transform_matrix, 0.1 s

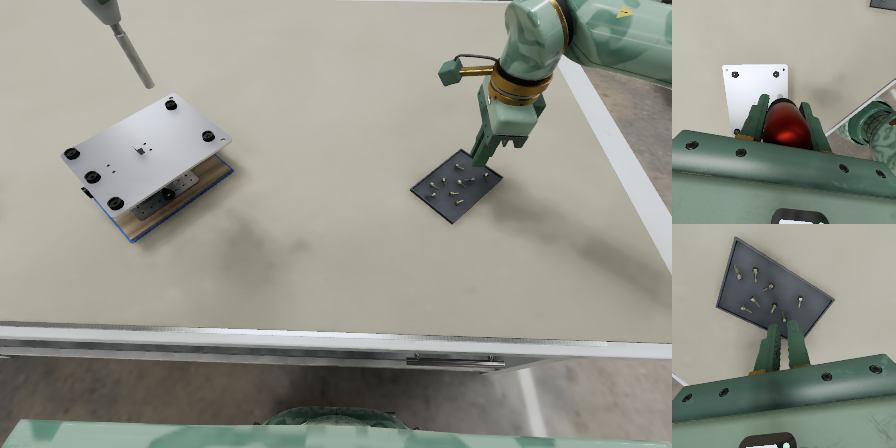R 564 -225 69, -1 -3 -100, 100 -8 -1, 11. L 549 246 318, 17 -22 -96, -81 -58 -1, 36. Base. Camera 197 2 456, 51 1 -86, 3 -100 0
right matrix: 0.083 0.997 -0.010 0.564 0.996 -0.083 -0.032 -0.225 -0.033 -0.007 -0.999 0.069; gripper: 0.011
left matrix: 0.557 -0.813 0.169 0.549 -0.783 -0.582 -0.220 0.246 0.277 -0.010 -0.961 0.318; gripper: 0.036
base: 0.000 0.000 0.000

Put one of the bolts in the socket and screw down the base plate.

right matrix: 0.229 0.973 -0.017 0.576 0.971 -0.230 -0.065 -0.224 -0.067 -0.001 -0.998 0.055
left matrix: 0.557 -0.813 0.169 0.549 -0.783 -0.582 -0.220 0.246 0.277 -0.010 -0.961 0.319; gripper: 0.000
